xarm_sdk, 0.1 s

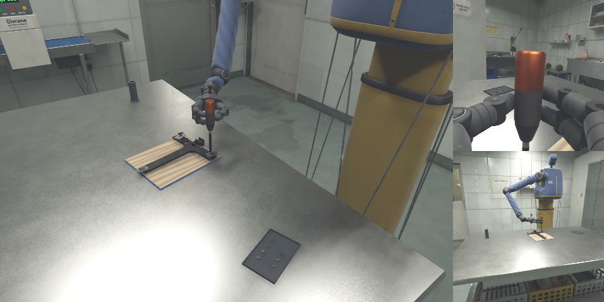R 541 -338 172, 52 85 -1, 85 -52 0, 28, tips 0 -27 176, 15 23 178, -15 24 178. Base. Camera 1064 523 669, -48 -69 -54, -82 57 0
arm.set_servo_cartesian([541.3, -338.5, 171.6, 150.4, -89.5, 87.9])
arm.set_gripper_position(155)
arm.move_thumb(0.0, -26.6, 176.1)
arm.move_index(15.2, 23.4, 177.8)
arm.move_middle(-15.2, 24.1, 177.7)
base.move(0.0, 0.0, 0.0)

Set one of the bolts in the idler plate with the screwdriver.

arm.set_servo_cartesian([542.3, -334.7, 185.0, 124.6, -89.6, 113.7])
arm.set_gripper_position(72)
arm.move_thumb(0.0, -5.5, 168.4)
arm.move_index(15.2, 7.7, 172.2)
arm.move_middle(-15.2, 9.0, 173.1)
base.move(-0.1, 0.0, 0.0)
